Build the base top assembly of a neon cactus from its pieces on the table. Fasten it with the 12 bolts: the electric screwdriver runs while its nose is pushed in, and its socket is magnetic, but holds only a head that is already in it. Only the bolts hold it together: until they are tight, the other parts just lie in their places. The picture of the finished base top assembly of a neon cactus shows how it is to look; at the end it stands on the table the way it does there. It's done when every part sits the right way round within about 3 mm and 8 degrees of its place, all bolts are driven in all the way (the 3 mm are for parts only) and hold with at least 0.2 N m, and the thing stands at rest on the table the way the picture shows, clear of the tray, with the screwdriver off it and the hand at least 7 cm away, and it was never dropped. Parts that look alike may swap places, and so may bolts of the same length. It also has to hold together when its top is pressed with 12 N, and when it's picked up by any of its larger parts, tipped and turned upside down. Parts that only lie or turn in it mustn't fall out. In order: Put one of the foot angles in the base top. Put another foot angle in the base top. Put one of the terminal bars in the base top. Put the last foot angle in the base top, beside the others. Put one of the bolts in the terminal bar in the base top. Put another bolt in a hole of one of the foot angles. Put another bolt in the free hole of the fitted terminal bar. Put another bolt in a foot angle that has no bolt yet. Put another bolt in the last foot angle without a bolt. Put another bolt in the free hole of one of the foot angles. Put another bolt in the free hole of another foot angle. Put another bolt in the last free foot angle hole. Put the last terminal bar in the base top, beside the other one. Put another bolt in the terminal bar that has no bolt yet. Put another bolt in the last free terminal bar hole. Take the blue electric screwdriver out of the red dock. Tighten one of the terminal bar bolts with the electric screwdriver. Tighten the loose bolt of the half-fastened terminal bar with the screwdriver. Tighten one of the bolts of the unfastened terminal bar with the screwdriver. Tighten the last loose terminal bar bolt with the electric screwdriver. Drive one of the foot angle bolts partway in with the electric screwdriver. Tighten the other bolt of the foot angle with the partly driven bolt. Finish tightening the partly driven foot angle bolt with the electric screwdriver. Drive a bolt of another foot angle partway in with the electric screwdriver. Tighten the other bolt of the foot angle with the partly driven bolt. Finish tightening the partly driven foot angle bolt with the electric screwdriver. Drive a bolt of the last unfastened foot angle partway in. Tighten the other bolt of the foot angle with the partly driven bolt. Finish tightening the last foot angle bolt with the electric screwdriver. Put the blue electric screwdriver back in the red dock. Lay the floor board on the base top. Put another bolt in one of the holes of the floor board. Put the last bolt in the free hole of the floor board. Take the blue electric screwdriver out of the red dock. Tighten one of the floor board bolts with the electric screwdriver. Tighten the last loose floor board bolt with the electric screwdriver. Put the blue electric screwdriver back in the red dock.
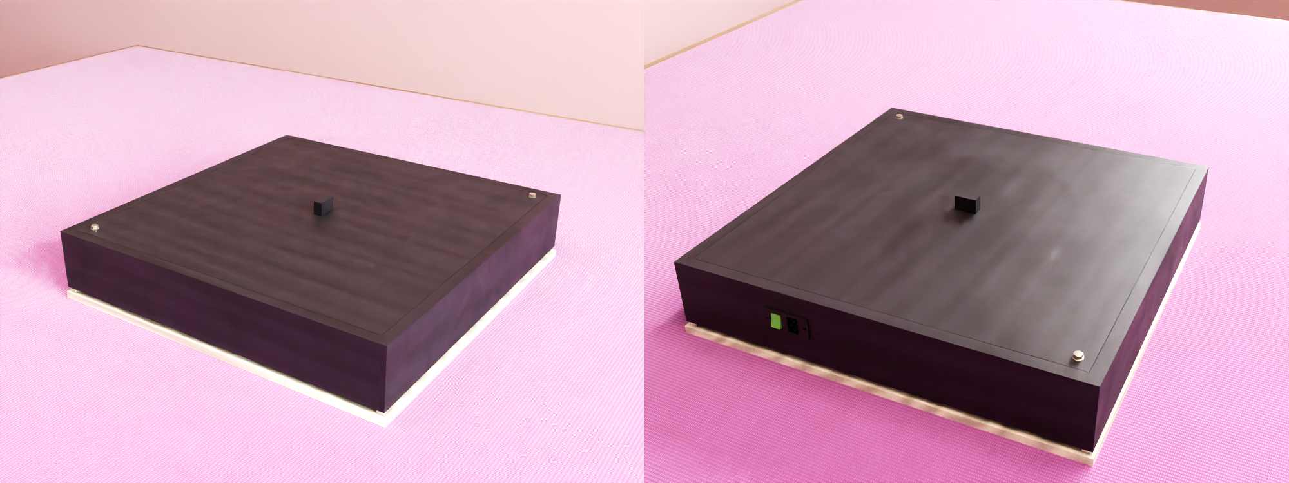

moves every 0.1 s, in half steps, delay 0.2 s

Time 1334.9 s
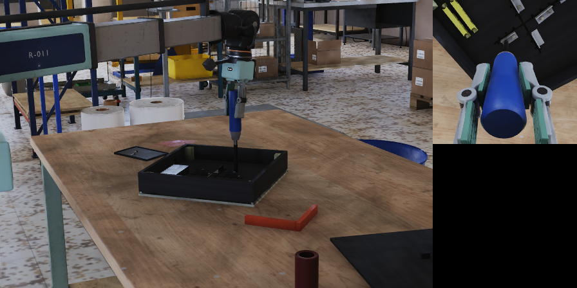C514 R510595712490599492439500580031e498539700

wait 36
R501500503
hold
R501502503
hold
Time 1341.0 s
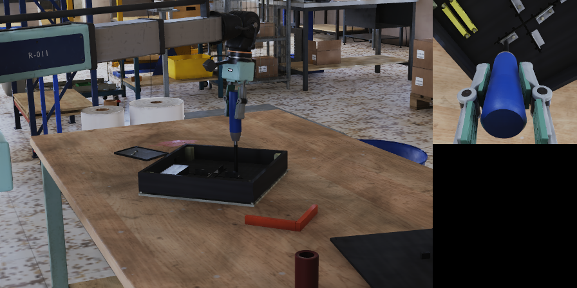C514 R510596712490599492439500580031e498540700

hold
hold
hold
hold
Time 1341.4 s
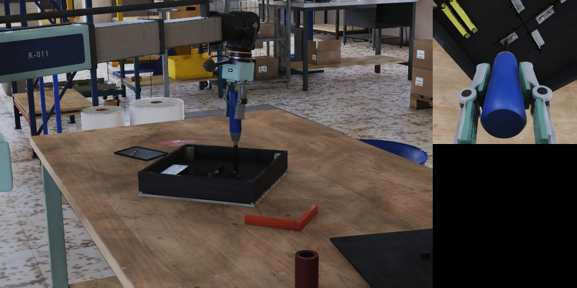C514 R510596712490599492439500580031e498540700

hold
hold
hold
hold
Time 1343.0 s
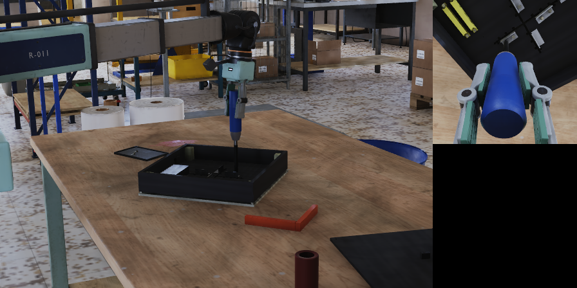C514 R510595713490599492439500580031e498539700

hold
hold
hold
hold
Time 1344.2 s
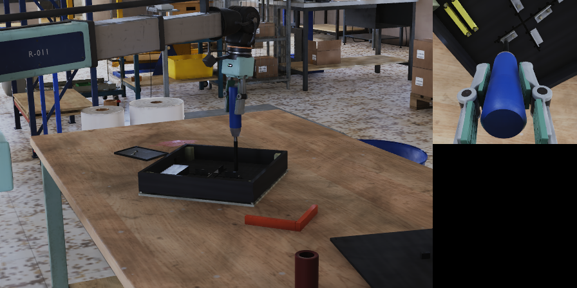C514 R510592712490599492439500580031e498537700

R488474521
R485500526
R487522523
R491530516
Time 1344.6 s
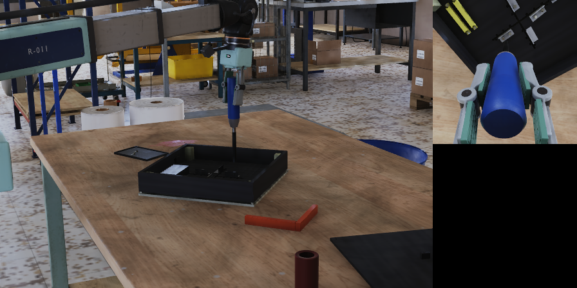C514 R509587714490599492439500579031e497532701

R496524507
R498520503
R499514502
R499510502
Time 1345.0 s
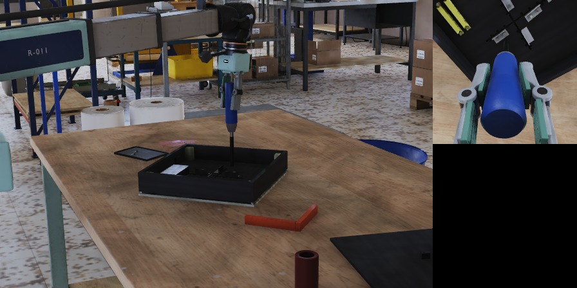C514 R507591717490599492439500580031e496535704

hold
hold
hold
hold
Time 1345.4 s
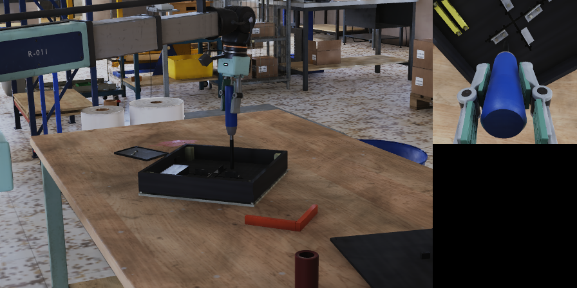C514 R507593717490599492439500580031e496537704

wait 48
R498498499
R495498493
R491496488
R488496484
R488496484
R490500485
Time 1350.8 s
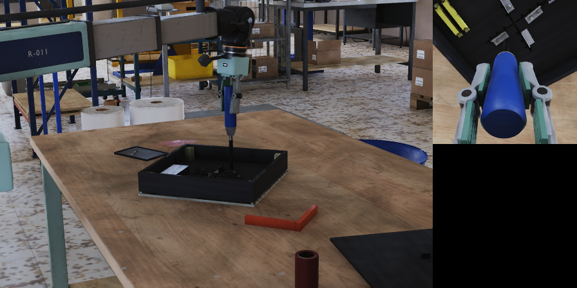C514 R507593716490599492439500580031e495537703

R493502489
R495504493
R498504496
hold
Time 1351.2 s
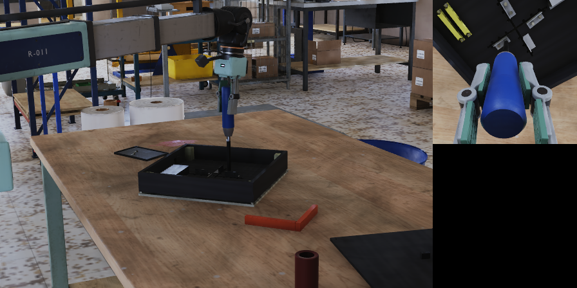C514 R505593714490599492439500580031e494537701

R500500500
hold
hold
hold
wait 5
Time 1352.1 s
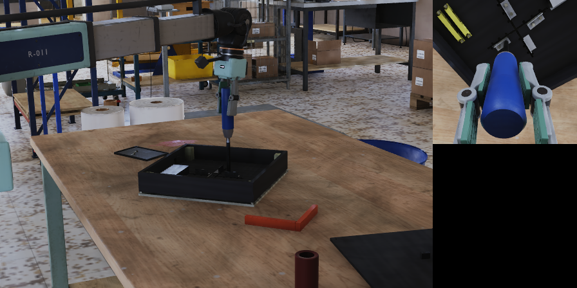C514 R505594714490599492439500580031e493538701

hold
hold
hold
hold
hold
hold
R502498501
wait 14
R500500500
hold
hold
R500500500
hold
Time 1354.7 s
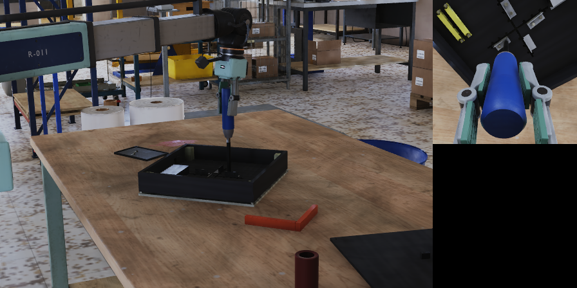C514 R505594714490599492439500580031e494538701

R500500500
R500500500
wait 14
R500500500
hold
R500502500
hold
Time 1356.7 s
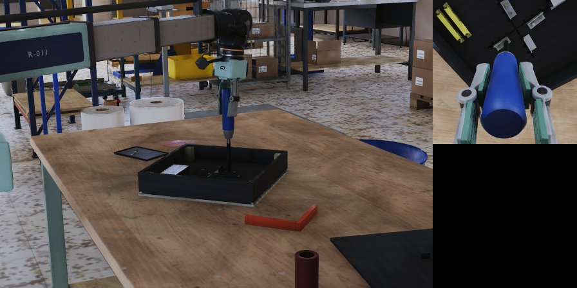C514 R505595714490599492439500580031e494539701

R501502503
hold
R501500503
hold
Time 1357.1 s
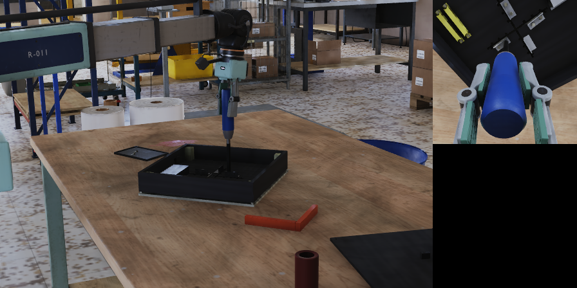C514 R505595714490599492439500580031e494539701

hold
hold
hold
hold
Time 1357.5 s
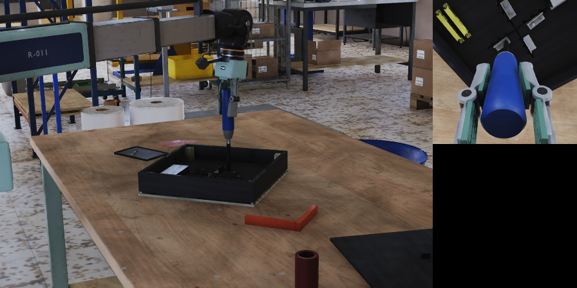C514 R505595714490599492439500580031e494539702

hold
hold
hold
hold
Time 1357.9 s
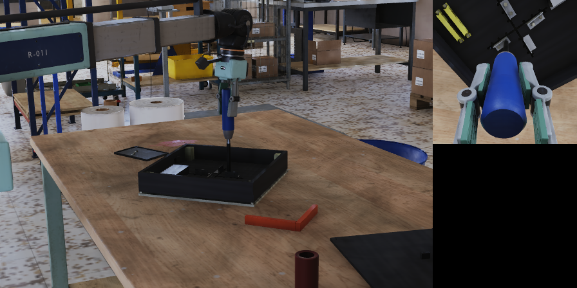C514 R505595714490599492439500580031e494539702

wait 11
R500502500
R500504500
R500506500
hold
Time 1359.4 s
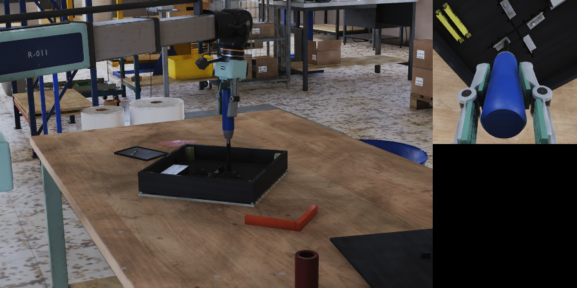C514 R505595714490599492439500580031e494539702

R502508501
hold
hold
hold
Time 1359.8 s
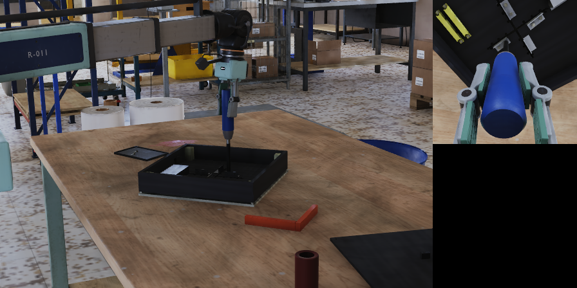C514 R505595714489599492439500580031e494539702

hold
R500506500
R500506500
hold
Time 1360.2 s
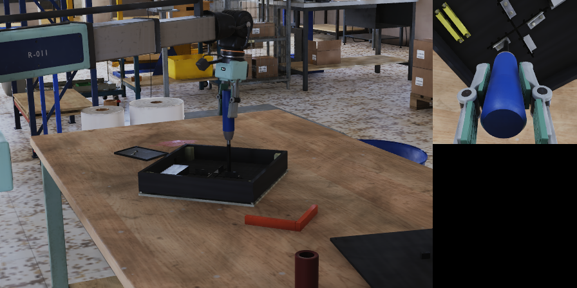C514 R505595714490599492439500580031e494539702

R500506500
R500508500
hold
hold
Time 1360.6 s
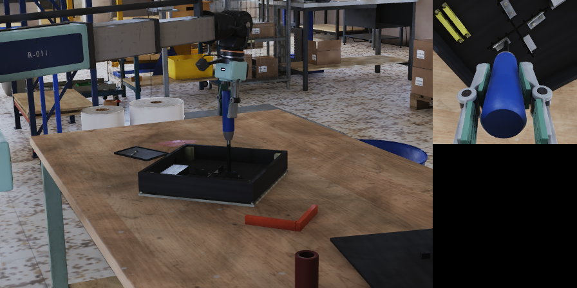C514 R505596714490599492439500580031e494540701

hold
hold
hold
hold
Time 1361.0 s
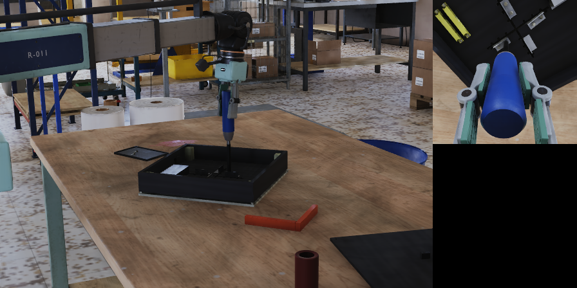C514 R505596714490599492439500580031e494540701

hold
hold
R500506500
hold
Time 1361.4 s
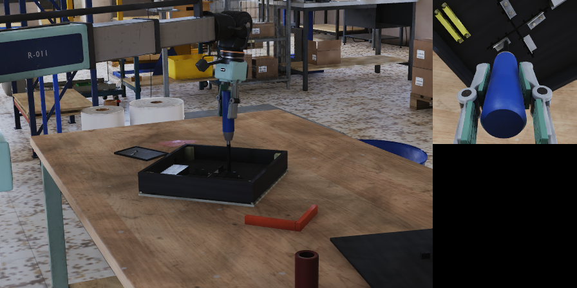C514 R505596714490599492439500580031e494540701

hold
hold
R500506500
R500508500
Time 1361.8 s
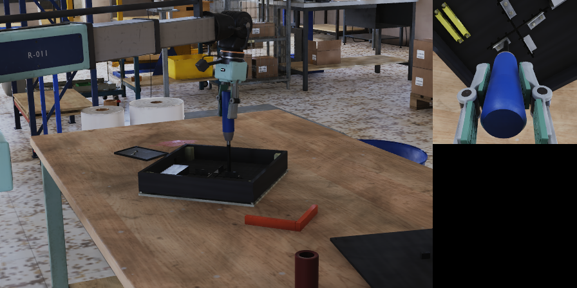C514 R505596714490599492439500580031e494540701

hold
hold
hold
hold
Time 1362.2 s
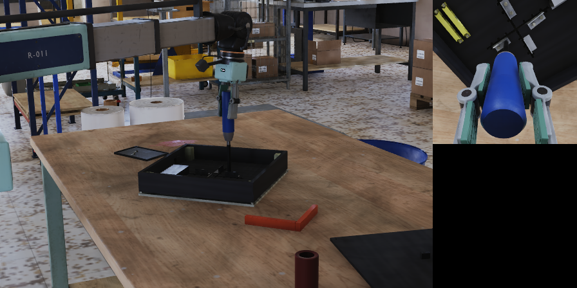C514 R505596714490599492439500580031e494540701

R500508500
hold
hold
hold
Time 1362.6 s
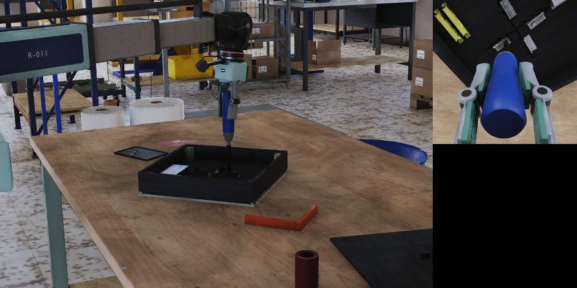C514 R505596714490599492439500580031e494540701

hold
hold
hold
hold
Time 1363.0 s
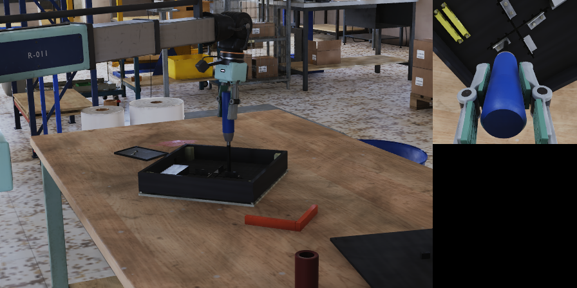C514 R505596714490599492439500580031e494540701

hold
hold
hold
R500508500
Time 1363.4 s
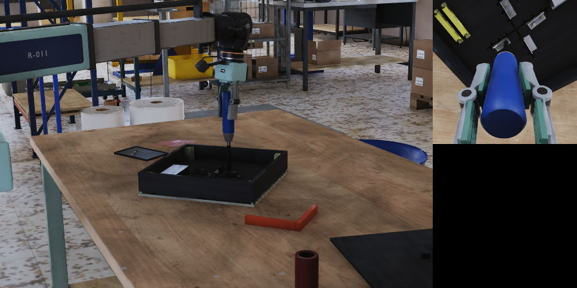C514 R505596714490599492439500580031e494540701

hold
hold
R500508500
hold
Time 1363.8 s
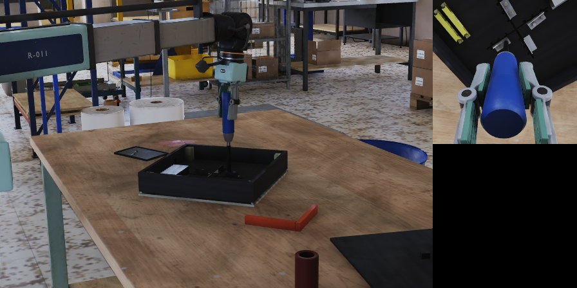C514 R505597714490599492439500580031e494541701

R500508500
R500510500
hold
hold
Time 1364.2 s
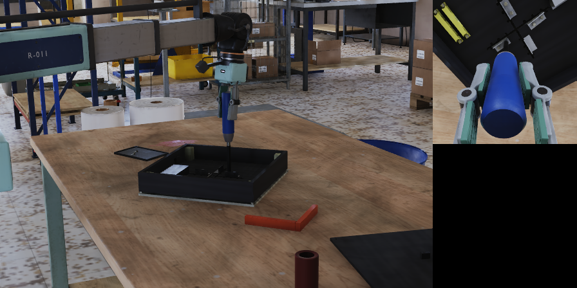C514 R505597714490599492439500580031e494541701

hold
hold
hold
R500508500
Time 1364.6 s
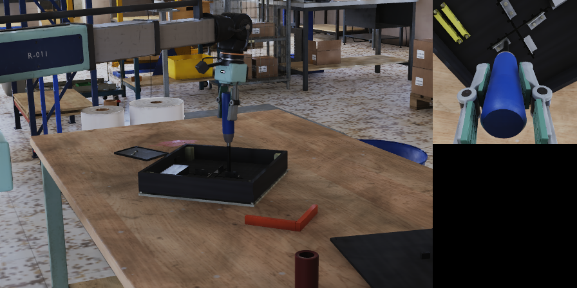C514 R505597714490599492439500580031e494541701

hold
R500510500
hold
hold
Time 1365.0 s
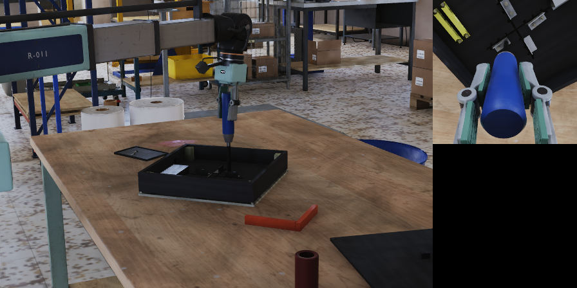C514 R505597714490599492438500579031e494541701

hold
hold
hold
hold
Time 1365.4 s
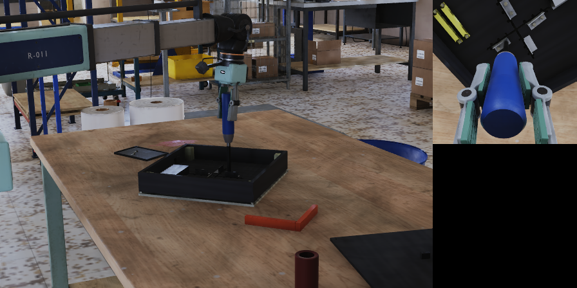C514 R505597714490599492439500579031e494541701

R500510500
hold
hold
hold
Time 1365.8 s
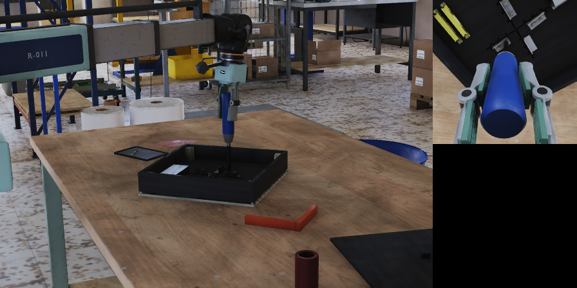C514 R505597714490599492439500579031e494541701

hold
hold
hold
hold
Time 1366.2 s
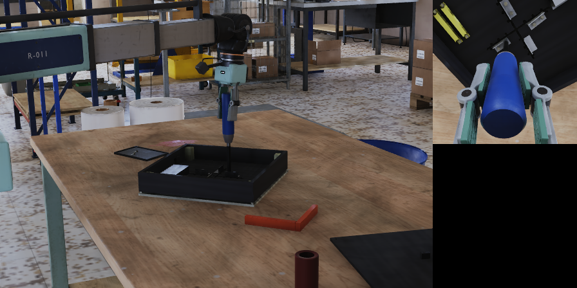C514 R505597714490599492439500579031e494541701

hold
hold
hold
hold
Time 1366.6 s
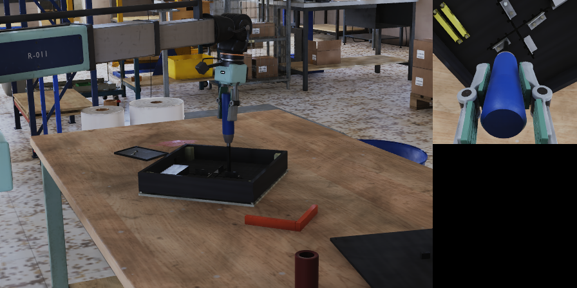C514 R505597714490599492439500579031e494541701

hold
hold
hold
R502504501
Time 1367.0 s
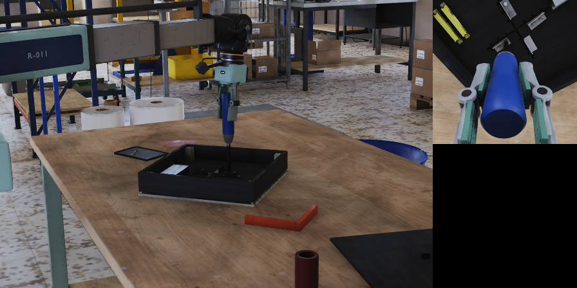C514 R505597714490599492439500579031e494541701

R502500501
R500494500
R500490500
R500486500
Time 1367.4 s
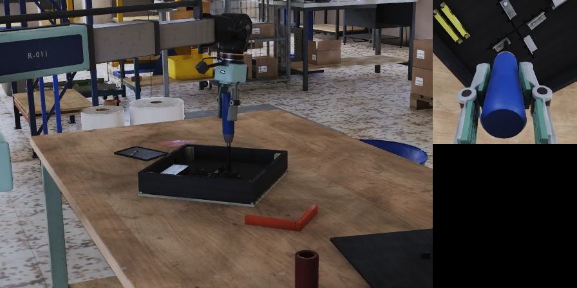C514 R505597714490599492439500579031e494541701

R503482499
R509482496
R516486493
R521494491
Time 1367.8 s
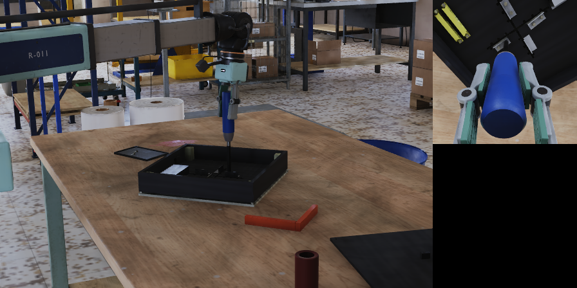C514 R505596714490599492439500580031e494540701

R523498492
R520498493
R515498494
R509500496
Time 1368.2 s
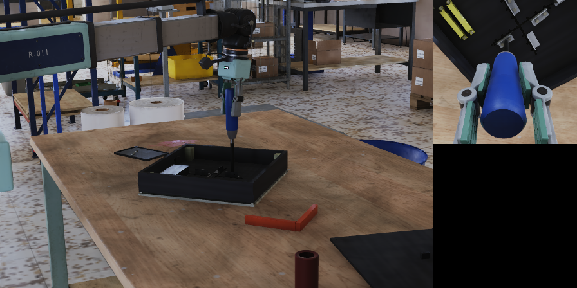C514 R508594713490599492439500580031e496538700

R504500498
hold
R500500500
hold
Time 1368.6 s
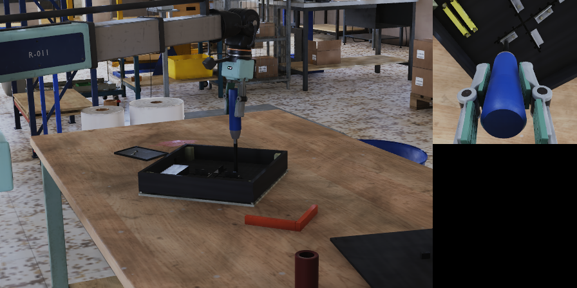C514 R510595712490599492439500580031e498539700

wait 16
R500498500497500501500
R501498503
hold
hold
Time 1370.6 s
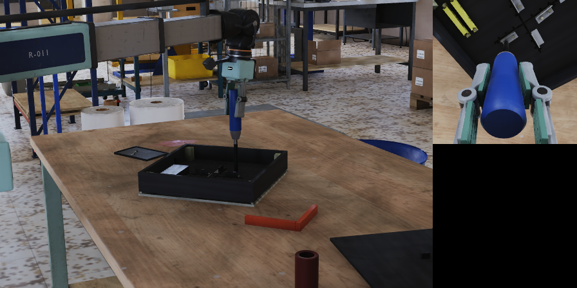C514 R510595712490599492439500580031e498539700

R500498500
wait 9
R500500500
R500506500
R500510500
R500512500
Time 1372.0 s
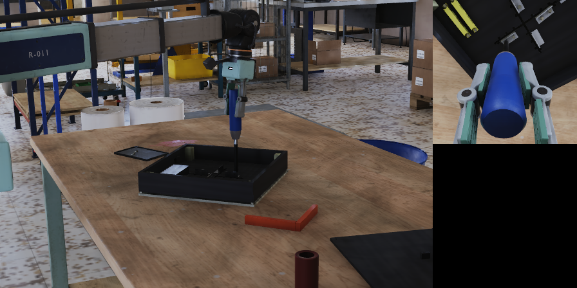C514 R510595713490599491439501580031e498539701

R500514500
R500512500
hold
hold
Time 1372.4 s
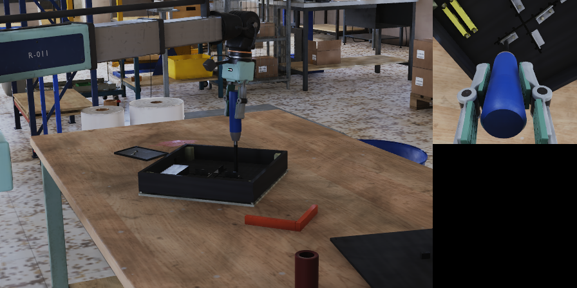C514 R510596713490599491439501580031e498540701

hold
hold
R500508500
hold
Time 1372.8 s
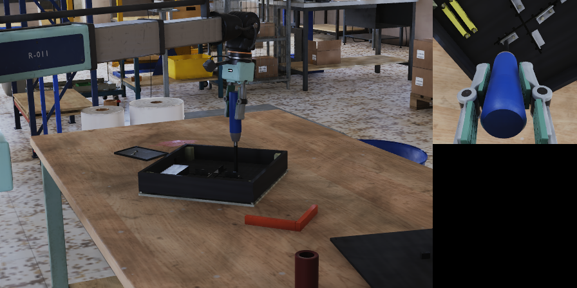C514 R510596713490599491439501580031e498540701

R500510500
hold
hold
hold
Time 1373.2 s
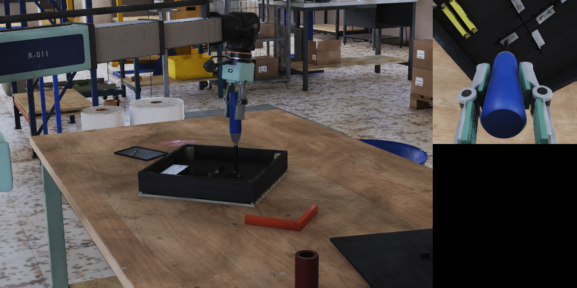C514 R510597713490599491439501580031e498540701

R500508500
hold
R500510500
hold
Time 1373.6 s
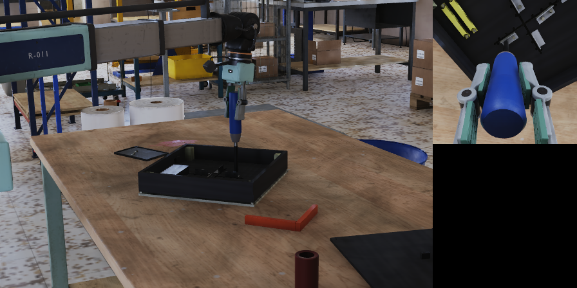C514 R510597713490599491439501580031e498541701

hold
hold
hold
R500510500
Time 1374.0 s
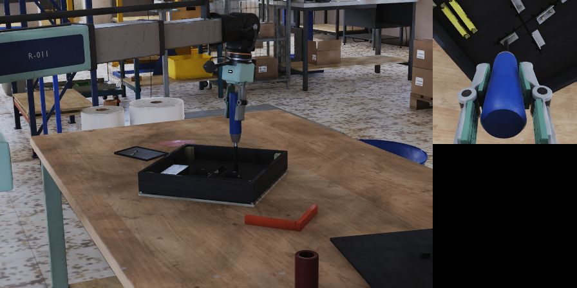C514 R510597713490599491439501580031e498541701

hold
hold
hold
hold
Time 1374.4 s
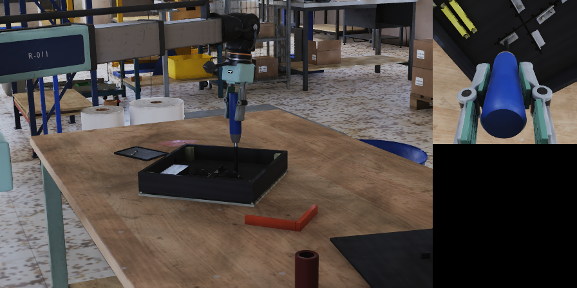C514 R510597713490599491439501580031e498541701

hold
hold
hold
hold
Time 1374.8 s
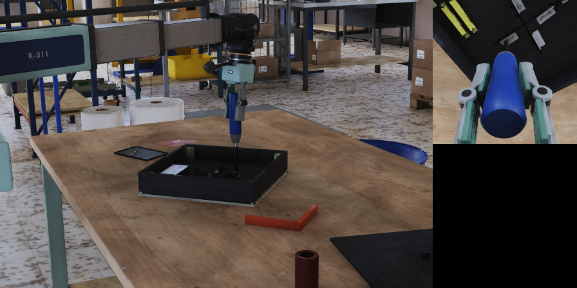C514 R510597713490599491438501579031e498541701

hold
R500510500
hold
hold
hold
R500510500
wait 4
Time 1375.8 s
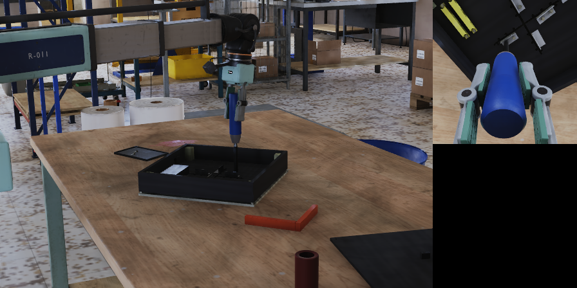C514 R510597713490599491439501580031e498541701

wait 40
R500508500
R502502501
R502498501
R500494500
R500490500
R500484500
R501480498
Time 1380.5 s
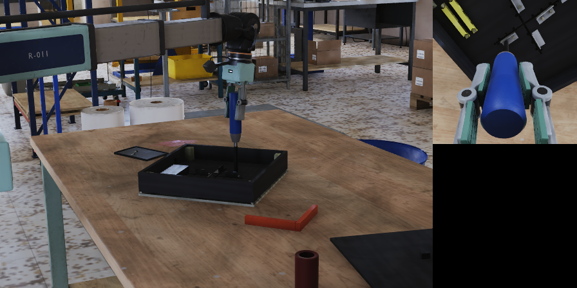C514 R510597713490599491439501580031e498541701

R499474497
R499472497
R500470500
R496458500
